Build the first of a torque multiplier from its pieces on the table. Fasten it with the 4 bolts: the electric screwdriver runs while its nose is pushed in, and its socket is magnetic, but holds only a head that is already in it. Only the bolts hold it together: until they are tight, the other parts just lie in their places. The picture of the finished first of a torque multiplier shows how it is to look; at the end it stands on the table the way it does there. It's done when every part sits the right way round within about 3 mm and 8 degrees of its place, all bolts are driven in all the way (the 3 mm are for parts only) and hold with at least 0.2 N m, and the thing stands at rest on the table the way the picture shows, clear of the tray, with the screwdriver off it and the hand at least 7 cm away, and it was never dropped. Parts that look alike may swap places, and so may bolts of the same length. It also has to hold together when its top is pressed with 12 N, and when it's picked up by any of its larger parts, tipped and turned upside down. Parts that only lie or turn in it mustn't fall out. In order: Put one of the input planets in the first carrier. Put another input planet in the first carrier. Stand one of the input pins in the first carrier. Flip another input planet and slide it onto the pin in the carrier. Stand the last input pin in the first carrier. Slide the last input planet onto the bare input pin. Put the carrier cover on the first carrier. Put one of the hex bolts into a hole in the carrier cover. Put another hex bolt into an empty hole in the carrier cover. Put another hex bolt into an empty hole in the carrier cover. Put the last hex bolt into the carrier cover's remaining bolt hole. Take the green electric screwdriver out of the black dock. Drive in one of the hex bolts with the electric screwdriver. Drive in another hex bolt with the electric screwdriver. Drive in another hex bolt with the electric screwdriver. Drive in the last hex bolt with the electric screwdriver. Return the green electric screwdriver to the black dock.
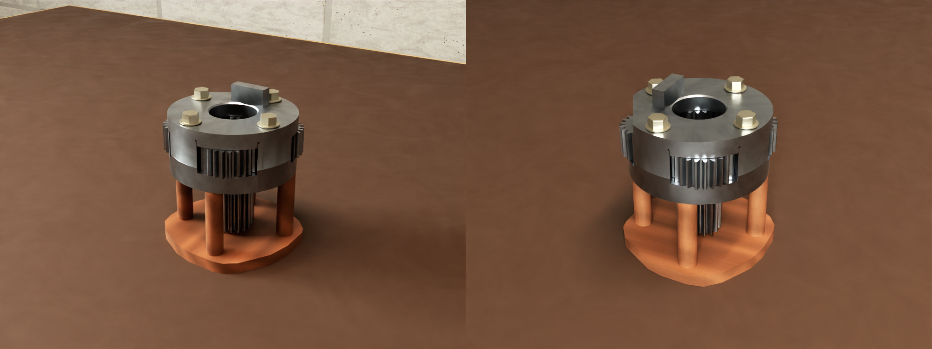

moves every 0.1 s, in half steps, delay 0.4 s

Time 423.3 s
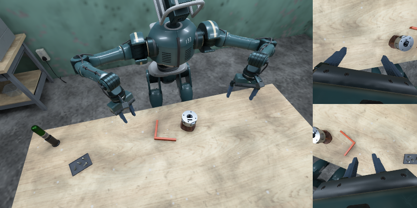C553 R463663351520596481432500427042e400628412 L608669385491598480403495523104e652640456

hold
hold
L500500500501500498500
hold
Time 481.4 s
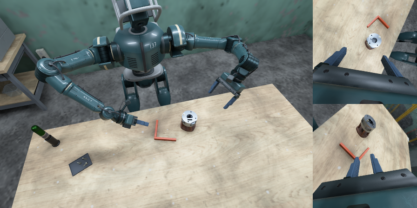C553 R478690357578562507551442436032e382608378 L571663376455587478455500589104e606639458

R445516476553554519500e479508510
R447518476550556520500e482508508
R449518477548558520500e485508507
R449518477546558519500e486508508
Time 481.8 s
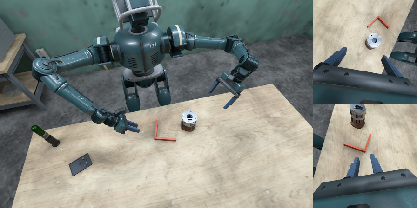C553 R466693351571571506526481405032e376609381 L571663376455586478455500589104e606639458

R447518476544560518500
R447516476543562518500
R447514476540562519500
R445514476540564519500
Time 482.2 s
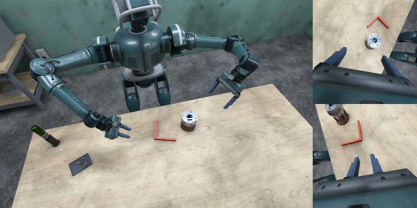C553 R454697346562579504483519403032e372611383 L571664376455587478455500589104e606639458

R448514474536562518500
R466510483524542511500
R488504493509516503500
hold
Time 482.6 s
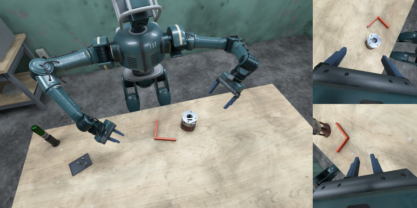C553 R441701341552586503438540432032e370612385 L571663376455587478455500589104e606639458

hold
hold
hold
hold
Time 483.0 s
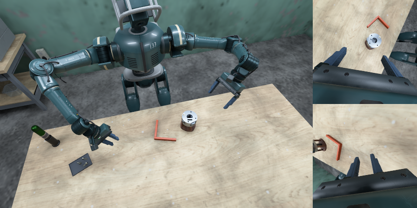C553 R437702338548588503425543450032e370613385 L571663376455587478455500589104e606639458

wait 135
R498500499502502501500
R497502497
R499502497500502500500
R500500500
hold
hold
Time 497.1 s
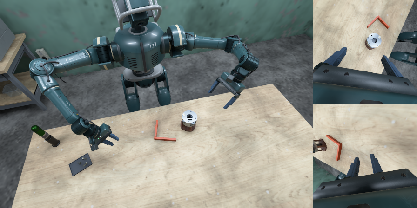C553 R437702338548588503424543451032e370613384 L571663376455587478455500589104e606639458

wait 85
R503498497501500498500
R512494491498504493500
R523488485496506488500
R532482476494510483500
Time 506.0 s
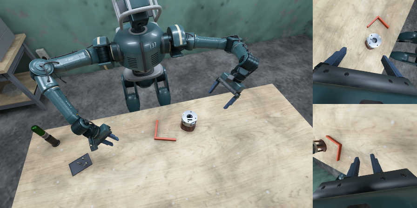C553 R437702338548588503424543451032e370613385 L571663376455587478455500589104e606639458

R540474466491514478500e499508497
R544466454487518472500e499508497
R547458443486524467500e499512497
R542452432485530465500e499514497
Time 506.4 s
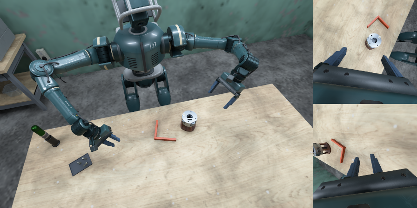C553 R441700335555583498426548453032e370615384 L571663376455587478455500589104e606639458

R533446423483536466500
R519442413485542467500e494518498
R502442407486548467500
R480450403487554472500
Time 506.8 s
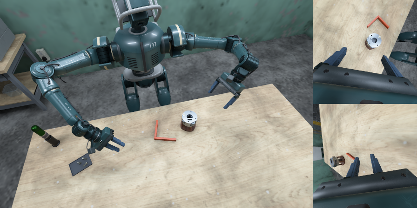C553 R451691322571567479431561461032e370617383 L571664376455587478455500589104e606639458

R459460402492560476500
R442472408499564480500e498518499
R425490421506564485500
R402510430515572488500e494524500
